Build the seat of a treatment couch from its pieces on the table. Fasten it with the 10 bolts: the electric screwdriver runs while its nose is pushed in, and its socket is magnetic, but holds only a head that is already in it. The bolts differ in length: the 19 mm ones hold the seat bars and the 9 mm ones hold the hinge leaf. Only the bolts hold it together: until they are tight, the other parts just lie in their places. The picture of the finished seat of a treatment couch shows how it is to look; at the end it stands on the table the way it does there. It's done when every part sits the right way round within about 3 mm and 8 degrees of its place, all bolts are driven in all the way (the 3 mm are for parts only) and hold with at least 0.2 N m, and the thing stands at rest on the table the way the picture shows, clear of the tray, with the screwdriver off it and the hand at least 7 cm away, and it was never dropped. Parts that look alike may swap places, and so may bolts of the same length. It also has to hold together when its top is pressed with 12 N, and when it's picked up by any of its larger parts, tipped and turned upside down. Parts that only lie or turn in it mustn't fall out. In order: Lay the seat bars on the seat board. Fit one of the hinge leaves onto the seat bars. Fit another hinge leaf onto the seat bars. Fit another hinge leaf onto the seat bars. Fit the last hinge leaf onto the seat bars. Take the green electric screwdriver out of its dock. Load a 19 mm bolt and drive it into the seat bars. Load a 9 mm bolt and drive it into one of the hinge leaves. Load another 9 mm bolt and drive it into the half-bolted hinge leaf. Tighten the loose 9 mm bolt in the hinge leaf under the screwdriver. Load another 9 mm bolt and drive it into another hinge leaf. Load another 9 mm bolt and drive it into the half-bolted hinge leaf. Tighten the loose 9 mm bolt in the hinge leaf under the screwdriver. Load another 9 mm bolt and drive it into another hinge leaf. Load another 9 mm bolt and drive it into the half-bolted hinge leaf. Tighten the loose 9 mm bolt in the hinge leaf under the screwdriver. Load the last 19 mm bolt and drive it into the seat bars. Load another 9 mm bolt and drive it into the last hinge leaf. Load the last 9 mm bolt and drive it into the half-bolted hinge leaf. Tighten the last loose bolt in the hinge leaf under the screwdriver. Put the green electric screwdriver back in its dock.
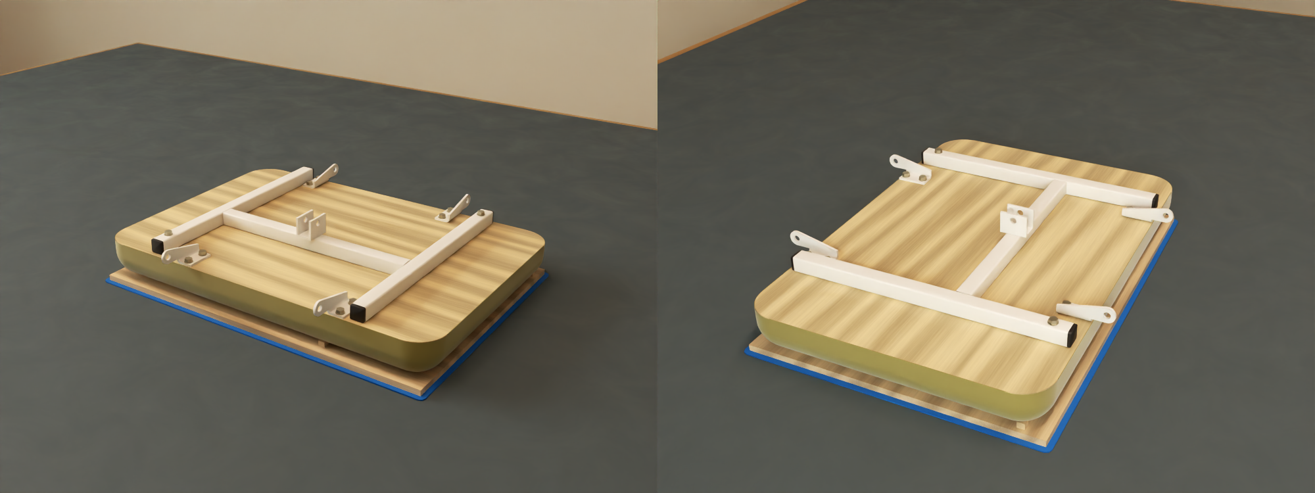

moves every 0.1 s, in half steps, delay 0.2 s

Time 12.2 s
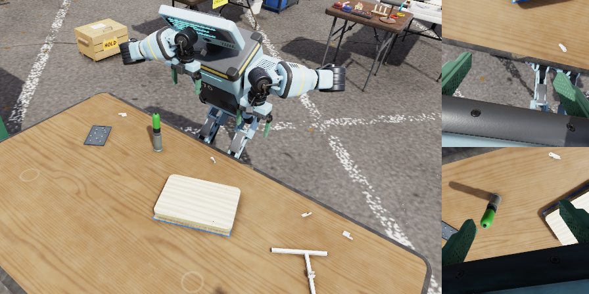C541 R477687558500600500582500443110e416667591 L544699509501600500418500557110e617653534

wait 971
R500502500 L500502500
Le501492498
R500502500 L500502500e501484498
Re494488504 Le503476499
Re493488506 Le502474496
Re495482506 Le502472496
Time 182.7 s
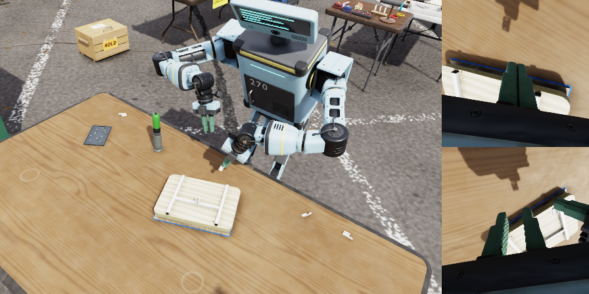C541 R502728542517594471587472460020e445689617 L522749508472595513589531467001e611684484

R441520583524490515500 L501530487492490479500
R447516575522492514500 L501526492496494489500
R453512567519494511500 L501516498
R465510550514494508500 L500508500
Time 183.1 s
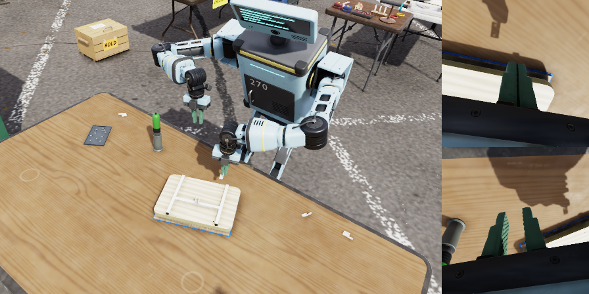C541 R487732563506599490593491463020e442685634 L522756503500600500598500479001e595683489

R477508531510496507500
R489504515 L500500500
R496500505
hold
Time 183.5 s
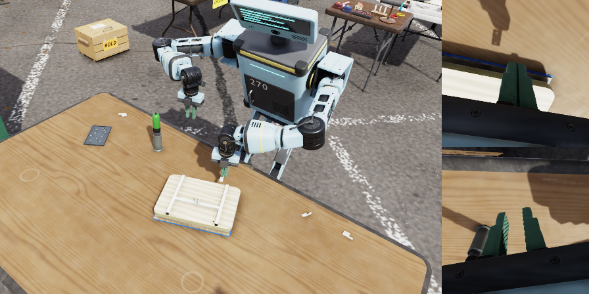C541 R481734573500600500594500466020e442684640 L522757502500600500598500479001e595683489

hold
hold
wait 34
L498502495
L496502489500502500500
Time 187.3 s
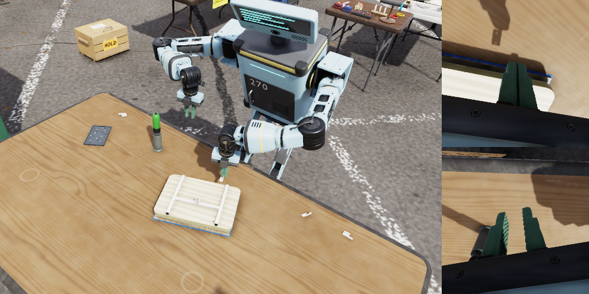C541 R480734573500600500594500466020e442684640 L522757502500600500598500479001e595683489

L495504482
L495506478
L495510478e492498503
L496514485500502500500
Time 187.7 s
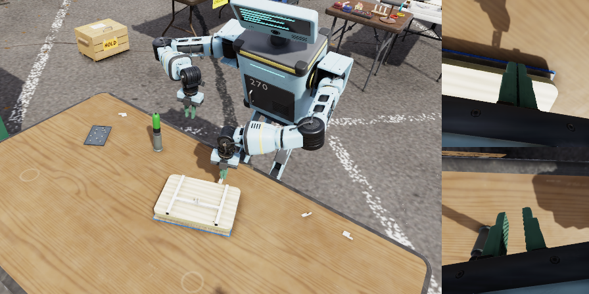C541 R480734573500600500594500466020e442684640 L521758499500600500598500478001e595684489

L497514492
L499514497
L498508499
L500504500
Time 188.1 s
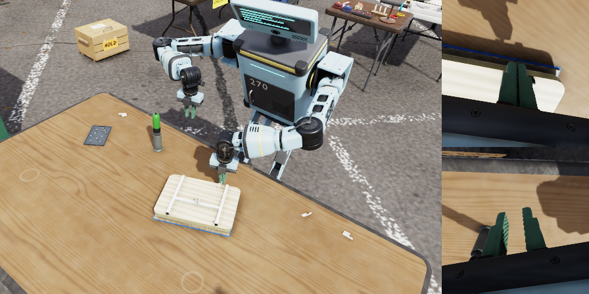C541 R480734573500600500594500466020e442684640 L520761497500600500597500477001e594685490

L500502500
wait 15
L499500502
L498498504
hold
hold
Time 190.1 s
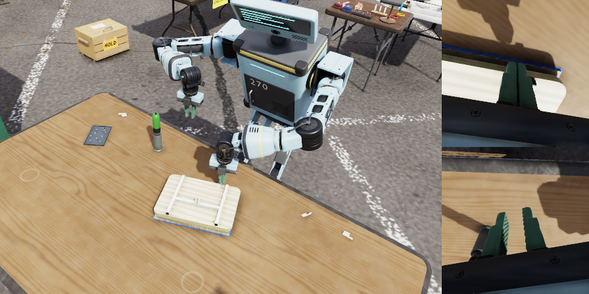C541 R480734573500600500594500466020e442684640 L520761497500600500597500477001e594685490

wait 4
L500502500
hold
hold
hold
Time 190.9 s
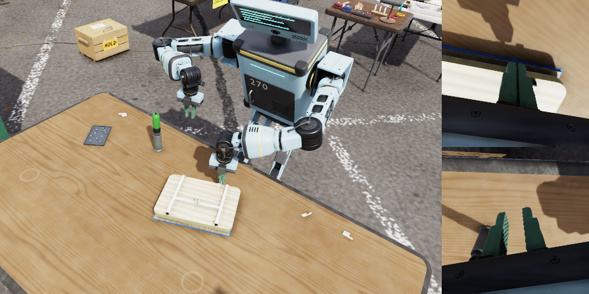C541 R480734573500600500594500466020e442684640 L520761497500600500597500477001e593685490

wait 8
L500500500501500498514
L500500500501500498508
hold
hold
hold
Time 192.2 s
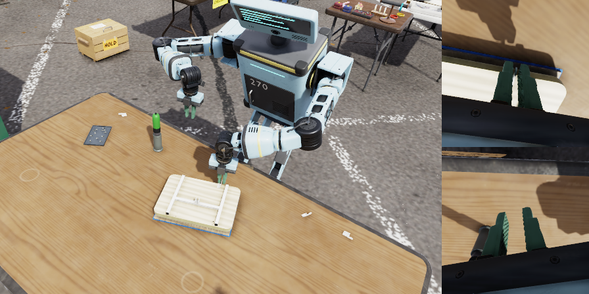C541 R480734573500600500594500466020e442684640 L520761497501600501597499477007e593685491

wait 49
R494502504500502500500 L500496500
R483504508500504500500 L501488498
R464508517500510500500 L503478499499496502500
R442510527500514500503 L507472499500490500503
R425512536500518500500 L521466496500478500500
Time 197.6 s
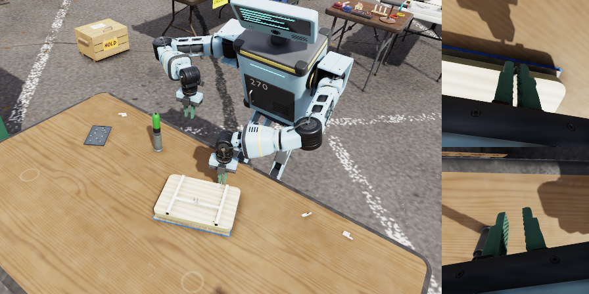C541 R478735574500600500593500464020e442683644 L520760497501600500598499478007e594684490

R416518541500522500495 L538462493500464500509
R414520545500524500500 L557468490500448500500
R415518548500524500500 L571476488500436500513e568480476
R413518547500524500500 L578480487501428498500
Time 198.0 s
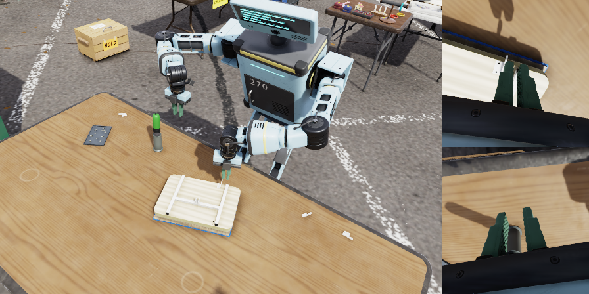C541 R461738582501600500587499450018e445680659 L526752496500600500600500499013e603680486

R412520544502524501500 L580482488501424498500
R411520541502524501500 L578482487500424500500
R409522542499524502500 L576478486500424500500e577484490
R409522542499524502500 L577476484501426498500
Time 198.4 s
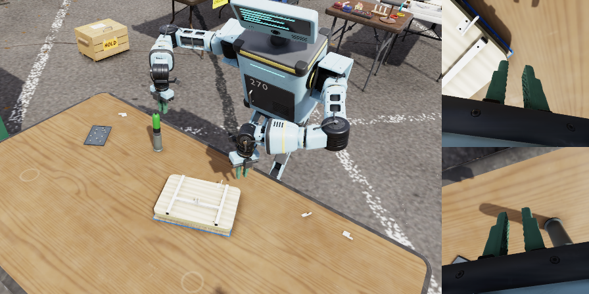C541 R444742591501600500577499437018e447678667 L541748494501600500589499545020e616677483

R410522545500524500500 L580474483501426498500
R410520545500524500500 L578476482500424500500
R412522544499524502500e500494500 L577480484500424500500e579488509
R413522542501524503500 L577482484501424498500
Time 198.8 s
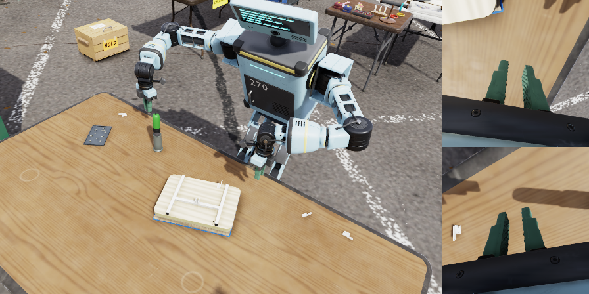C541 R421747602501600500563499422018e449677672 L561742490500600500544500590020e638674482

R411518541501524503500 L579480485501424498500
R411522541500522500500 L580478483500426500500
R415520539500522500500 L578480482500426500500e579490529
R424526534502522501500 L571482483502432501500
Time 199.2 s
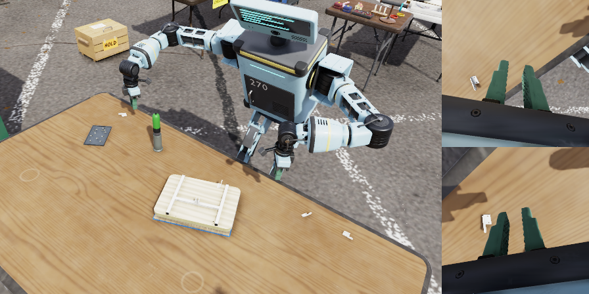C541 R401752611501600500547500412018e448678669 L578738487501600500487500599020e657672486

R435532528501518503500 L561484486503442499500
R454536519499512502500 L545490492501458498500
R473532512500506500500 L528492495498474499500
R486524507 L514496498500486500500
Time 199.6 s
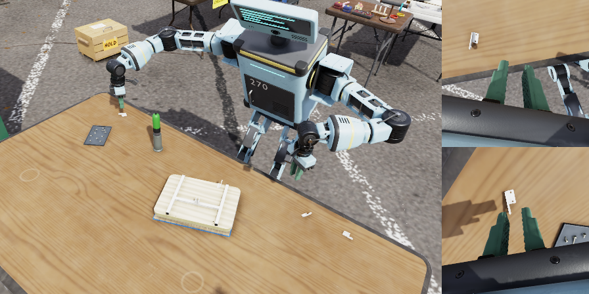C541 R386758618501600500534500406018e445682661 L593734484500600501442500582020e670671493

R497518503 L505498498
R500510500499502502500
hold
hold
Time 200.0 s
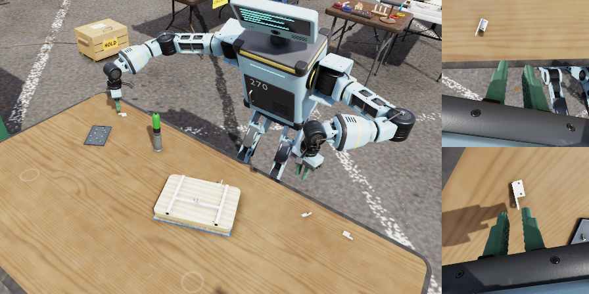C541 R383763620501600500532500405018e445684659 L596733483500600501435500576020e672671494

hold
hold
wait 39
R500500500500500500503
R502504501
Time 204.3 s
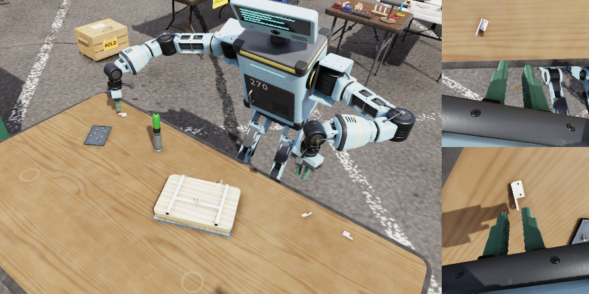C541 R383763620500600500532500405018e445684659 L596733483500600501435500576020e672671494

R502510501500498500492
R503520499
R502528496500498500500
R502528496
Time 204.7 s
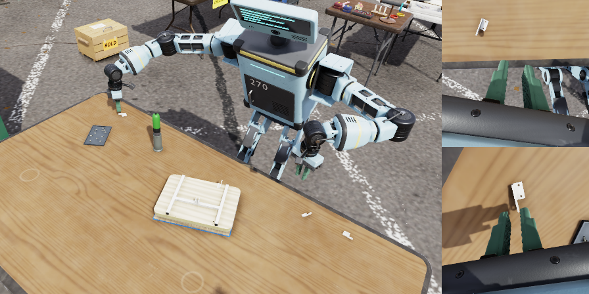C541 R383765620500600500532500405013e445685658 L596733483500600501435500576020e672671494

R501524498
R501518498
R501512498
hold
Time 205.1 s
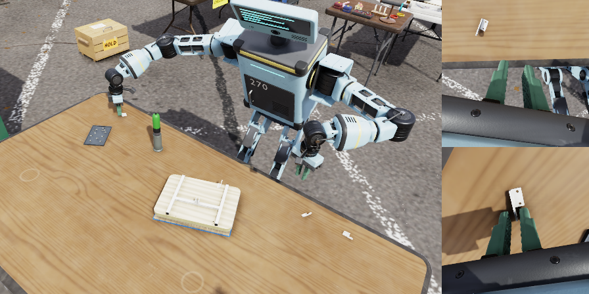C541 R384770619500600500533500406013e445687657 L596733483500600501435500576020e672671494

hold
R500500500502500501486
hold
hold
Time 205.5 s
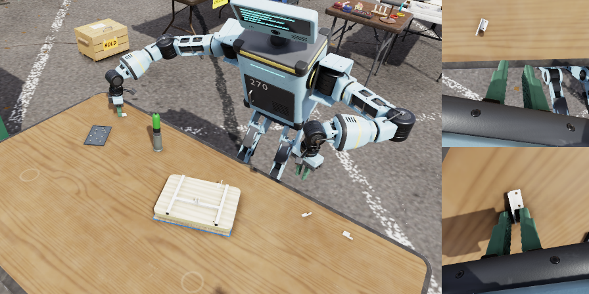C541 R384771619500600500533500406013e445688656 L596733483500600501435500576020e672671494

hold
hold
hold
hold
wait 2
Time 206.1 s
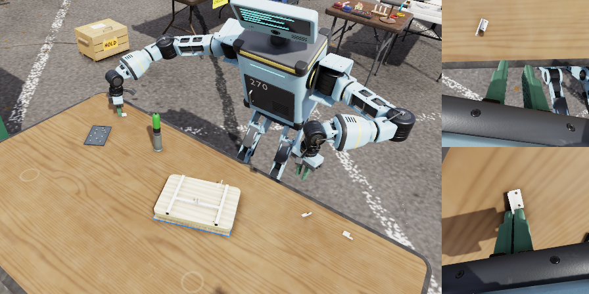C541 R384771619500600500533500406001e445688656 L596733483500600501435500576020e672671494

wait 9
R500498500
R500492500
R499482497500498500500
R502462495498492499500
R509444489498486499500
R518430484500480500500
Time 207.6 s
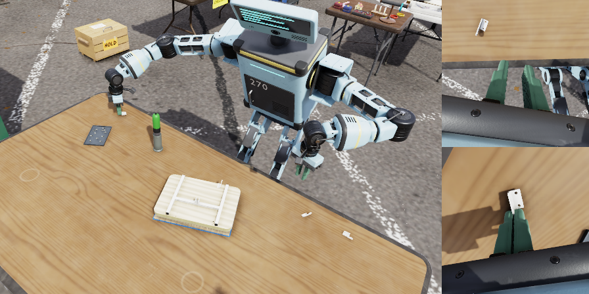C541 R384767618500600500536500407001e445686658 L596733483500600501435500576020e672671494

R526418476500474500500
R528410471501470498500
R529406469501466498500
R526406466500464500500
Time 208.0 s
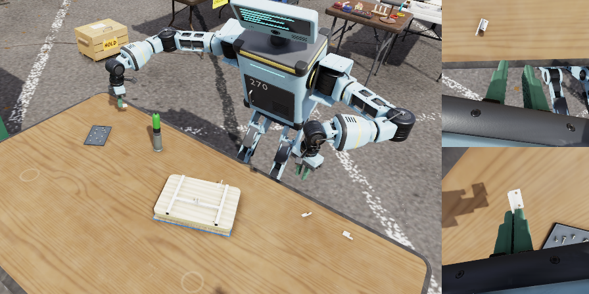C541 R389749613500600500552500415001e446680664 L596733483500600501435500576020e672671494

R528408462500462500500
R535412456501460498500
R538414454501456498500e493480486
R542420451500450500500 Le498496499
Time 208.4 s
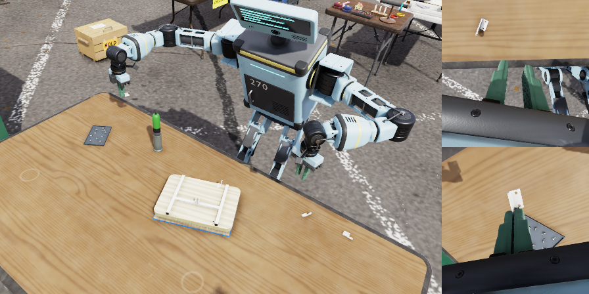C541 R395731607500600500572500431001e446676665 L596733483500600501435500576020e672671494

R544428450500446500500
R550442446501438498500
R557462440501432498500
R562478434500428500500
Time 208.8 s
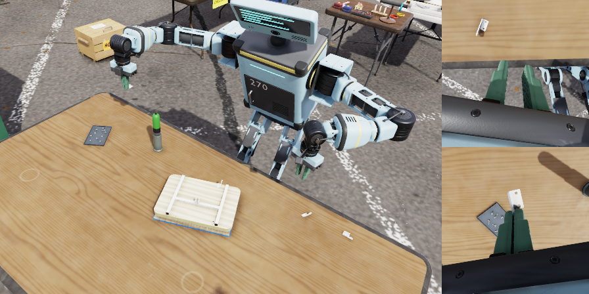C541 R406713594500600500596500470001e444672659 L596733483500600500435500576020e671671494

R568488427500424500500
R567494425500422500500
R566498426500422500500
R565498428501422498500
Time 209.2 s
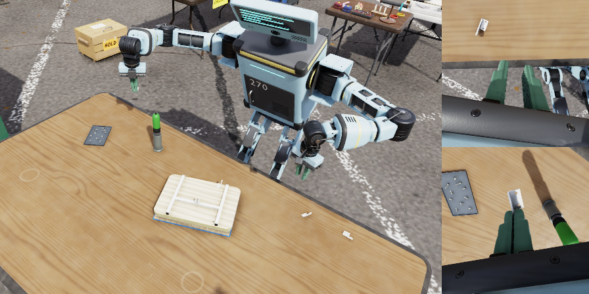C541 R420709579500600500596500527001e442672650 L596733483500600501435500576020e671671494

R567498429501422498500
R565498428500422500500e498498440
R565500428498422499500
R568502427498422499500
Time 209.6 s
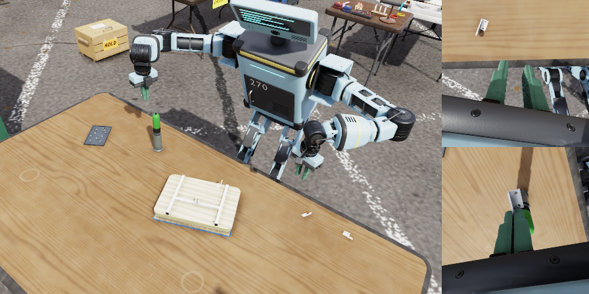C541 R433709565500600501569499572001e441673641 L596733483500600501435500576020e671671494

R569506428500422500500
R567500429500422500500
R566502431500422500500e512496429 L500500500
R568508432498424499500
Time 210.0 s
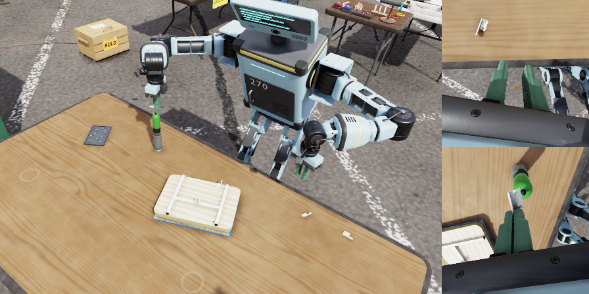C541 R450709547500600501509499600001e443674621 L596733483500600501435500576020e671670494

R568516432498426499500
R564530435500428500500
R560548439500432500500
R554560443498438499500
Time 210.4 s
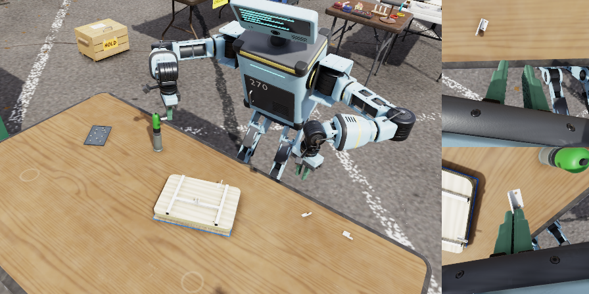C541 R465713533500600500453500588001e447675605 L596733483500600500435500576020e671671494

R550566448498442499500e526522451
R545574452500446500500
R542580455499450502500
R537586457497454501500
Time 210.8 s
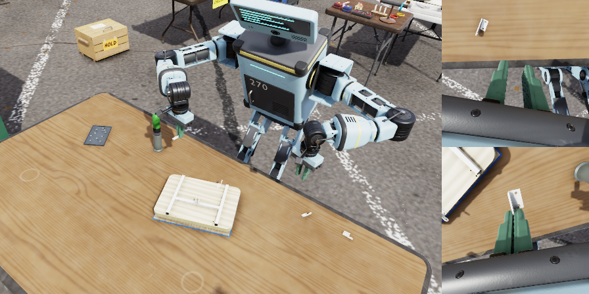C541 R476728521500600501419500559001e454680594 L596733483500600500435500576020e671671494

R531586461498458499500
R528582467500464500500
R523572473500472500500
R517558481498482499500
